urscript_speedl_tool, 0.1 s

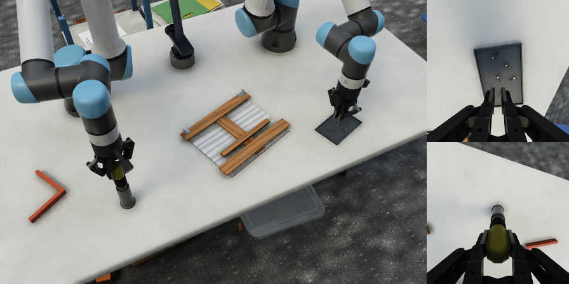R -273 892 614, 0 100 0, -75 0 -66, 32. L 423 1007 919, 1 100 0, 58 0 -81, 11. Camera 1073, -1 78 62, 100 1 0

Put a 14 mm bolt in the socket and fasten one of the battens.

speedl(in_tool([0.000, -0.001, 0.000, 0.00, 0.00, 0.00]), a=5) # right
rq_move(189) # right
speedl(in_tool([0.001, 0.000, 0.017, 0.00, 0.00, 0.00]), a=5) # left
rq_move(221) # left
